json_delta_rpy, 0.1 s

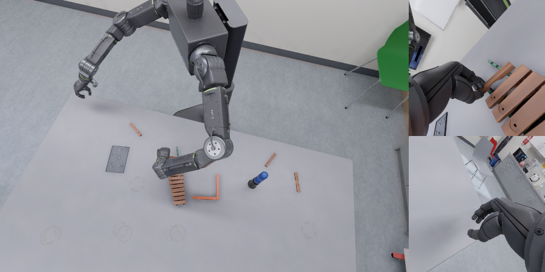R 650 -158 82, -1 -1 -100, 100 5 -1, 22, tips 12 22 104, 19 57 106, 5 56 106, -8 33 55, -18 32 50. L 342 337 36, 10 -14 -99, 40 91 -9, 4, tips 11 -30 104, 19 -45 105, 5 -48 106, -9 -36 47, -18 -35 43. Base. Camera 335 722 1137, -19 -35 -92, -93 37 5

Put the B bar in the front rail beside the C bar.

{"left": {"grip": 0.00}}
